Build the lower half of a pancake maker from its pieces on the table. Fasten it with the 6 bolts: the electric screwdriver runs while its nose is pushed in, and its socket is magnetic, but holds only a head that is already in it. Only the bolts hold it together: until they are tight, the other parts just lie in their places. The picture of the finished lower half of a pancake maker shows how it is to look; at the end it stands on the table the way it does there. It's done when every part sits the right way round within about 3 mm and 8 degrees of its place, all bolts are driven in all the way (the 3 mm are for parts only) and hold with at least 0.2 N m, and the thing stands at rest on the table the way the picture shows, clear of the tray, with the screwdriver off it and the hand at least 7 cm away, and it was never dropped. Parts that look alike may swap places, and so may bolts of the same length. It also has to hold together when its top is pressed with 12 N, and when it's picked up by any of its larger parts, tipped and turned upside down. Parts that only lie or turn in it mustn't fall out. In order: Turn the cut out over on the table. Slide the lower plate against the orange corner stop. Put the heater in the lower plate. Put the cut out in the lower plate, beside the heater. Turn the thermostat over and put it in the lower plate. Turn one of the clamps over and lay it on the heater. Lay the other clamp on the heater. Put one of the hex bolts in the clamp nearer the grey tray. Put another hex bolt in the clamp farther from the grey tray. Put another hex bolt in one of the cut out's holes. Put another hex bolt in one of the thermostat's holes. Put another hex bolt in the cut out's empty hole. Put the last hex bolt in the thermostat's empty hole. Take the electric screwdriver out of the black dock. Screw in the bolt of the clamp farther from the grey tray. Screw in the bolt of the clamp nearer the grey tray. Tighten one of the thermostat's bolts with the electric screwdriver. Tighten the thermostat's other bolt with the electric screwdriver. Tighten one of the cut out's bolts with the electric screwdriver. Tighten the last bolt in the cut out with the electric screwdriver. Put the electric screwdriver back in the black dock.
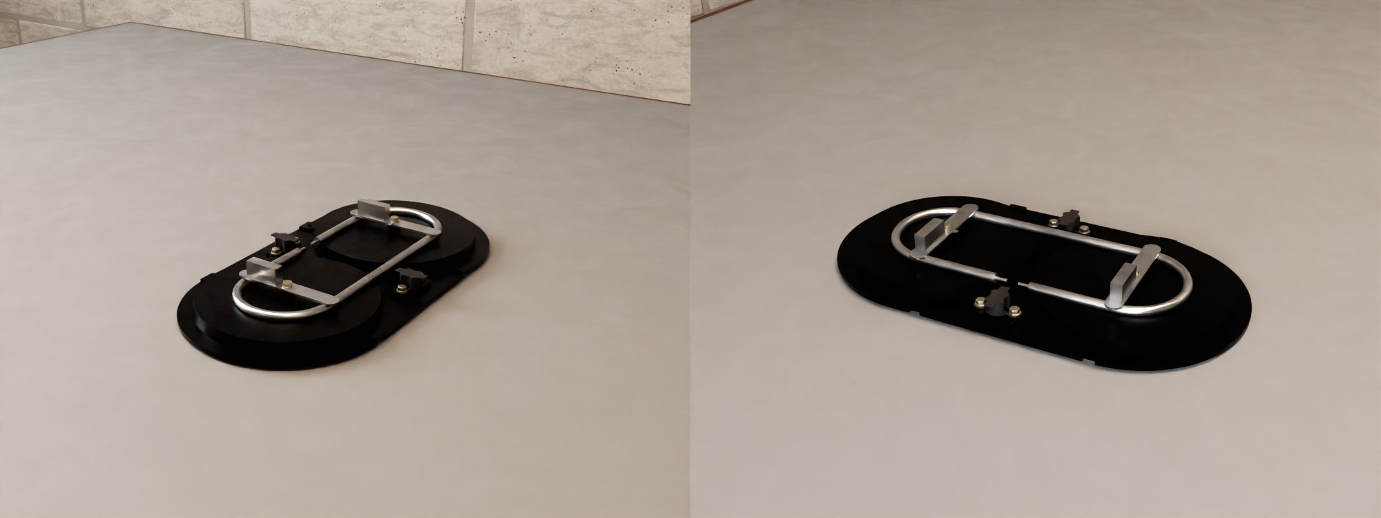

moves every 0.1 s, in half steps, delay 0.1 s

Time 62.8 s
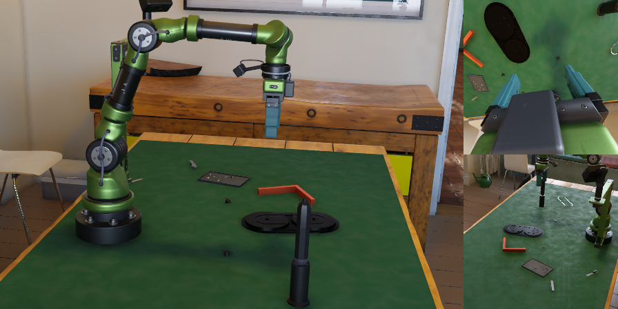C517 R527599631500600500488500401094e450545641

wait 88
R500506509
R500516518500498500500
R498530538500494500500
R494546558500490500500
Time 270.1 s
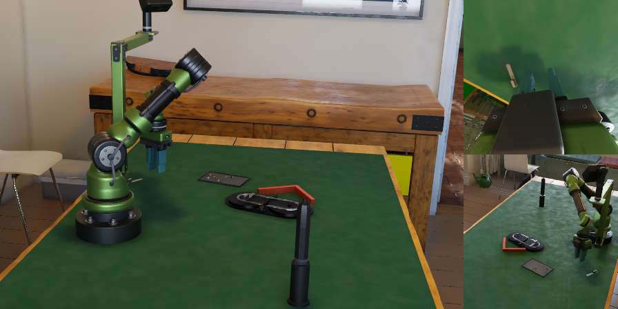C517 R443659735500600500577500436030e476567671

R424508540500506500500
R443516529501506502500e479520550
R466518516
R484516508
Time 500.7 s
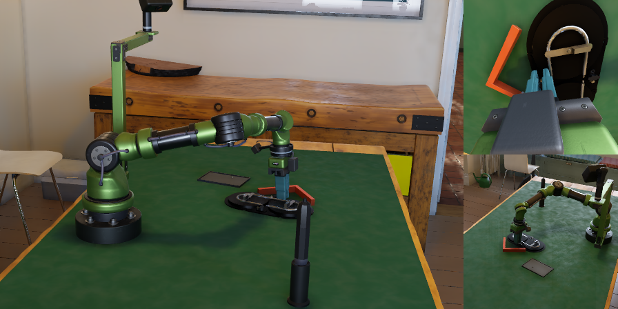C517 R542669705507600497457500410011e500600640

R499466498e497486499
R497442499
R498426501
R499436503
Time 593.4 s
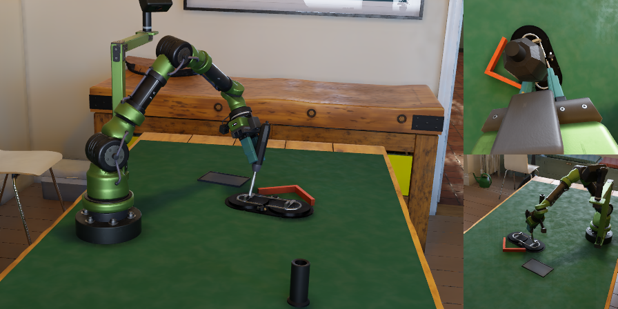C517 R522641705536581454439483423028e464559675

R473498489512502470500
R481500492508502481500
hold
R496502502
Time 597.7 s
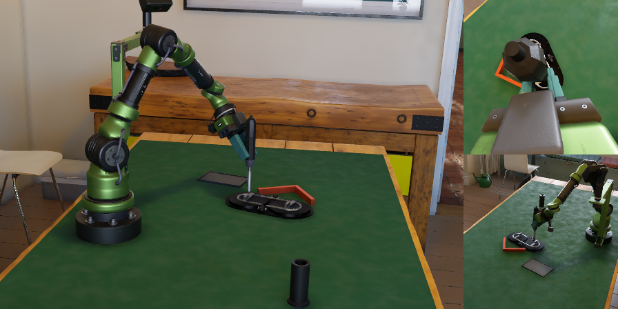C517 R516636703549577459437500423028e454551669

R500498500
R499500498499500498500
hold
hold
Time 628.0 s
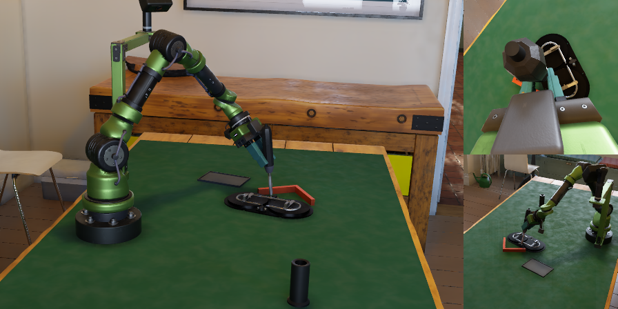C517 R531642705557577471437518424028e460554670

R499504498
R499504498
hold
R502502504496500502500
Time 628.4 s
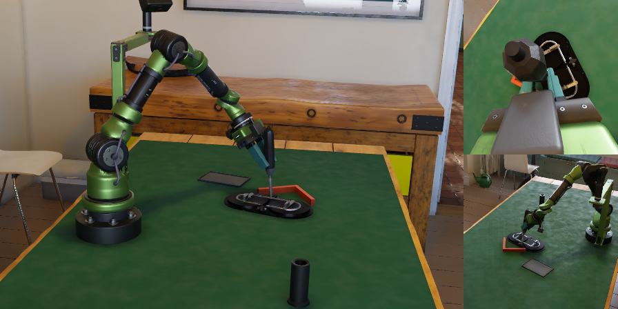C517 R531643705556578472437517424028e461554669

R507500514486500507500
R509500524476500511500
R513502527472500511500
R511504524475500512500
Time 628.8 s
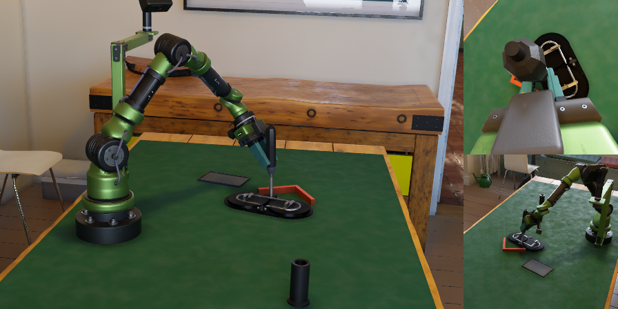C517 R533643708552578465436508423028e464558674

R507506514
R502506504496498502500
hold
hold
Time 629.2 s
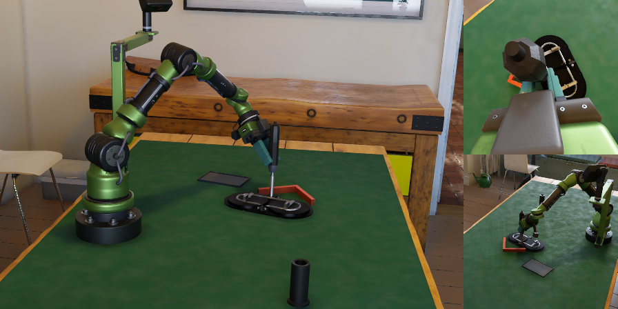C517 R534643711548575455437495423028e466563680

hold
hold
hold
hold
R498504496504500498500
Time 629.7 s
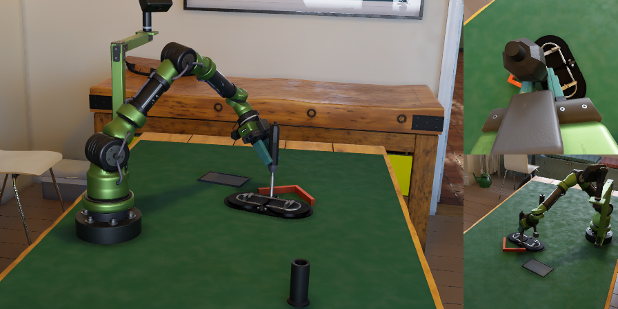C517 R534643711549575456437495423028e466563680

R496504491509500496500
R496502491510500498500
R497502495
R496504497
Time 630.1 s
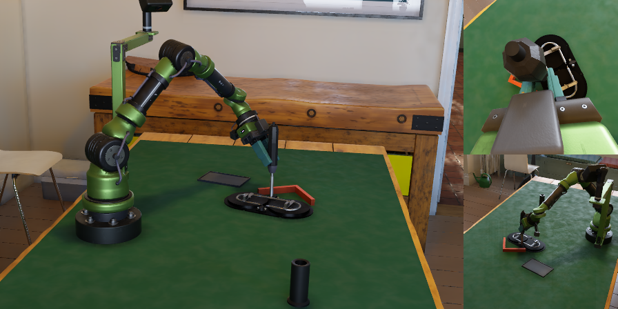C517 R533643710550576459437500423028e465561678

R496504497
hold
R500504496
hold
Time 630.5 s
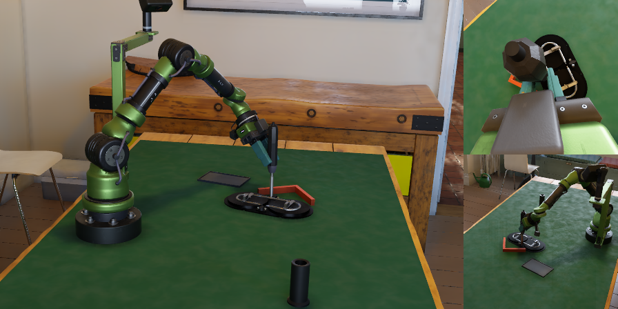C517 R533643709551576460437501422028e465561677

R501504497
hold
hold
R499504498
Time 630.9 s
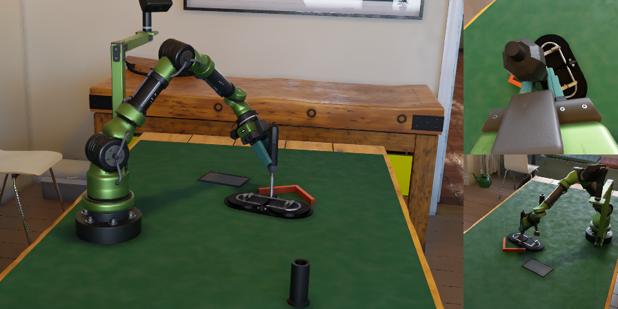C517 R534643709550577460437500422028e465561677

hold
hold
hold
R499500498
R499492498
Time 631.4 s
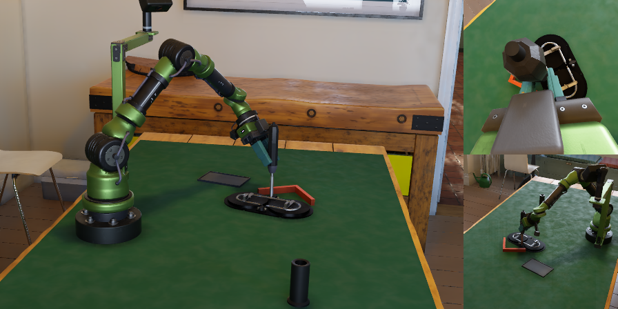C517 R533643709550577460437500422028e465561677

R499488498
R502488499
hold
hold
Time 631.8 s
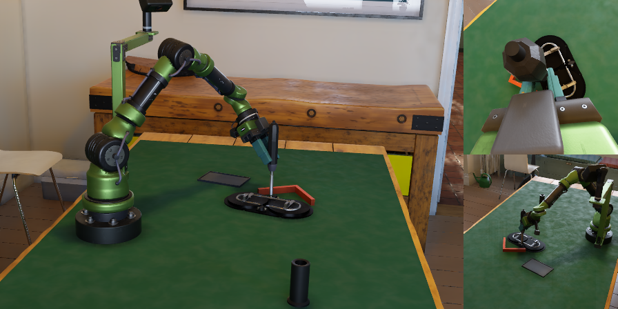C517 R533641709550577459437500423028e465560677

hold
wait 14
R498496496505500496500
R496492491510500493500
R491490486516500492500
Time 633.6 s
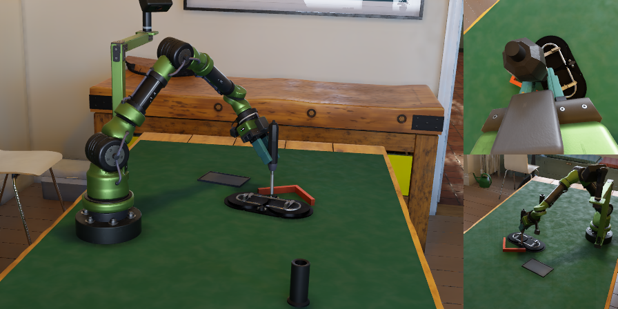C517 R533641709551577461437503423028e464560676

R491490486519502493500
R492492488514502493500e487480468
R493494490511500495500
hold
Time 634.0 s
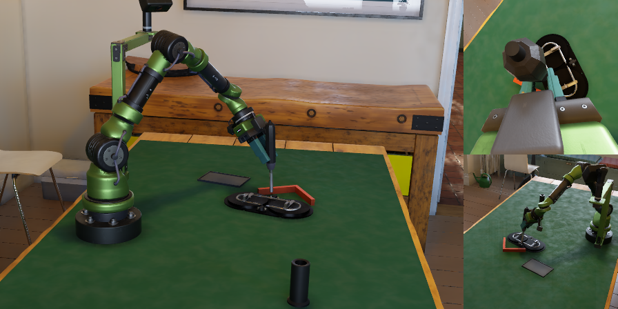C517 R532639706555578470437515424028e461554670

R499498498502500499500
hold
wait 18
R503500505494500501500
R509504518483500506500
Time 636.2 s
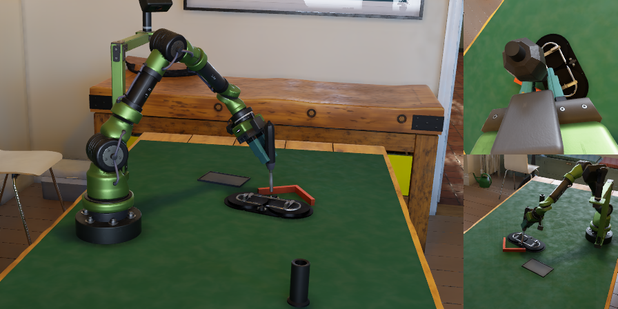C517 R532639705555578472437517424028e460553668

R513506527475500512500
R516508530469500515500
R515508528469500515500
R514510524471500514500
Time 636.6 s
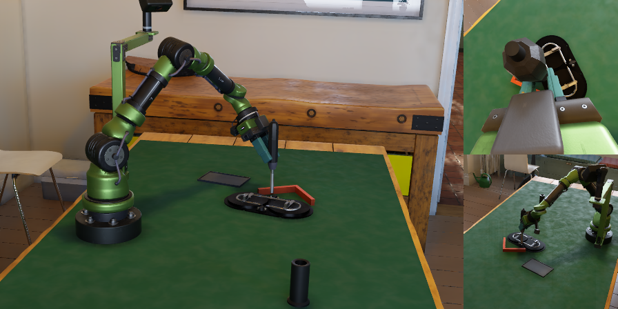C517 R534640710549577459436499423028e466561677

R509508515477500508500
R503506507
R501504502
R500506500
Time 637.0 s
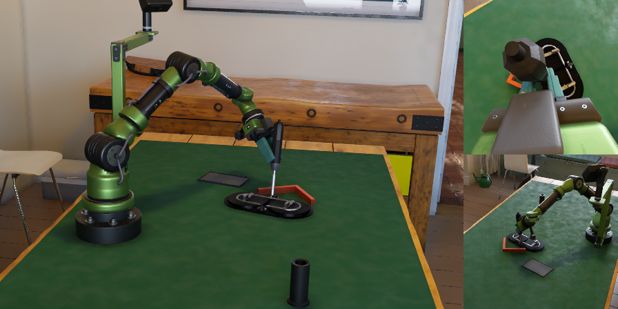C517 R536642714544572447437483425028e469570686

R499508498
hold
R498506490506500499500
R492504479517500494500
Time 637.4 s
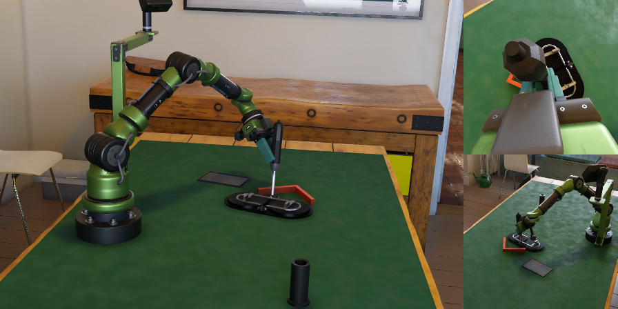C517 R536643714545572447437483424028e469570686

R489504472526500490500
R486504471528500489500
R488504479523500492500
hold
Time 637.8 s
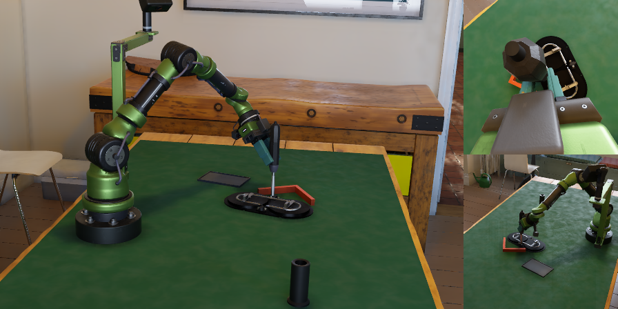C517 R534642709550576459437500422028e466561677

hold
hold
hold
hold
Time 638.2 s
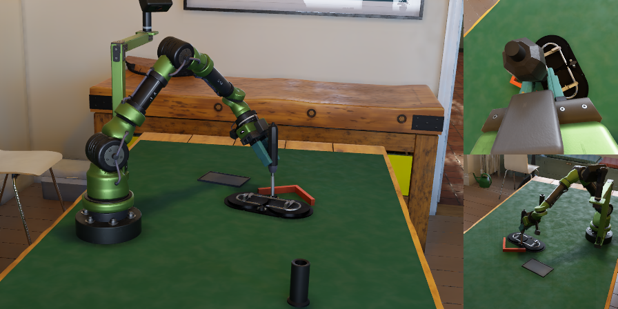C517 R534642708552577462437505423028e465559675

hold
hold
hold
R497498499
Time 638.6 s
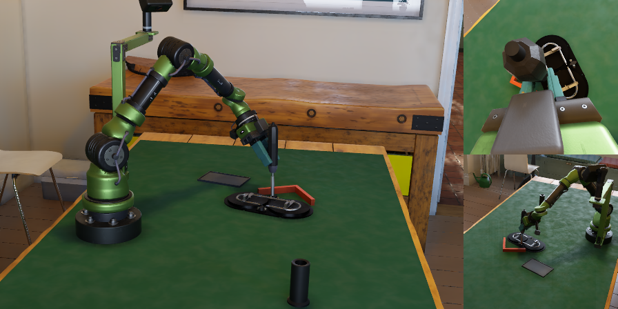C517 R534642708552577462437505423028e465559675

R497490499
R499492503497500504500
R503492507493500503500
R504494514486500504500
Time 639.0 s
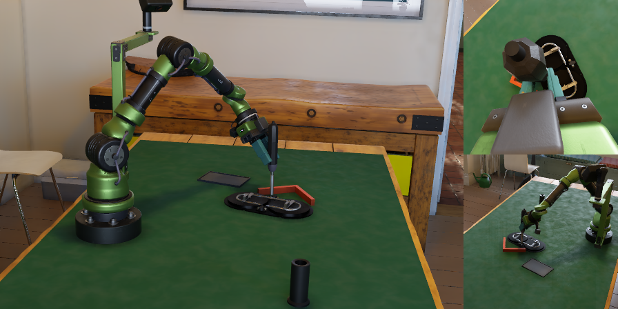C517 R533641708551577462437503423028e465559675

R506492517483500506500
R507492519480500509500
R508494516482500509500
R506494513486500507500
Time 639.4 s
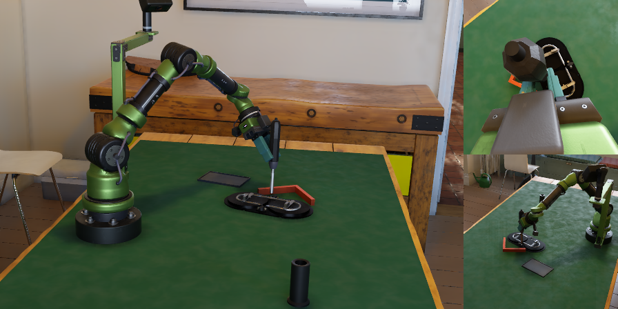C517 R535640711547575453437491423028e467564681

R503496507490500502500
R502496504
hold
R500498500500500500500
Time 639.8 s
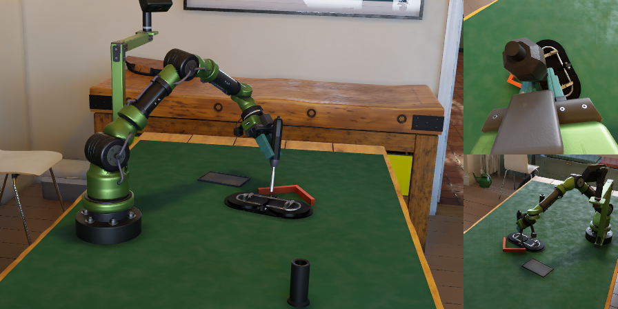C517 R535639713544572447437483424028e467568685

hold
hold
hold
hold
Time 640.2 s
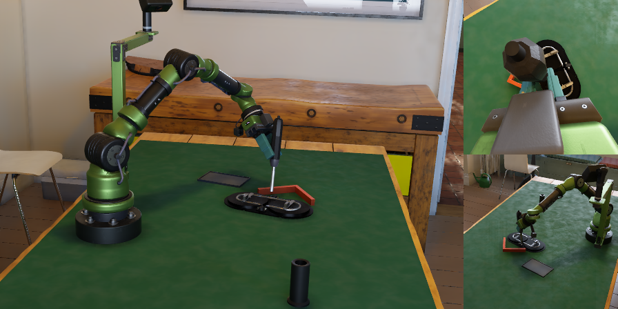C517 R535639713544573447437483424028e467568685

hold
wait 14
R500498500502500499500
R497502493509500496500
R492506484518500491500
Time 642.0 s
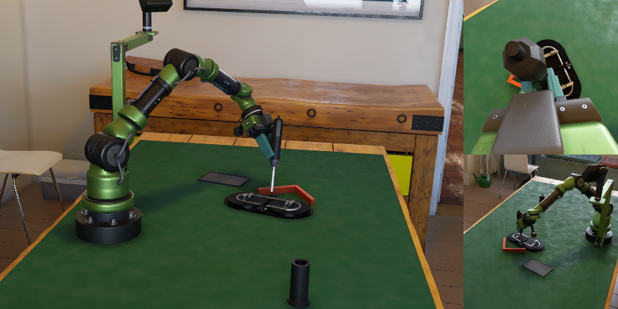C517 R535639713545573448437485424028e467568685

R491508480522500490500
R491508482520500491500
R493508490511500495500
hold
